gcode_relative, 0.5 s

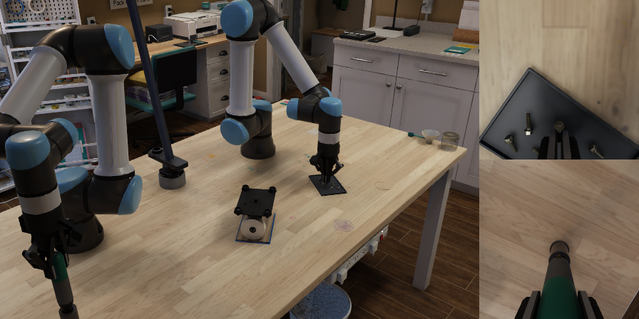R 408 -626 221, 0 0 -100, 42 -91 0, 35. L 444 363 40, 0 0 -100, -100 -1 0, 3. Camera 1244 -912 855, -62 64 -45, 72 69 -2

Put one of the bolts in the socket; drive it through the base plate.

T1 G91 G1 X2.2 Y18.2 Z93.2 A-0.1 B-0.1 C-1.0 S25.0
T2 G91 G1 X11.2 Y-31.5 Z41.0 A-12.5 B4.2 C-6.5 S0.0
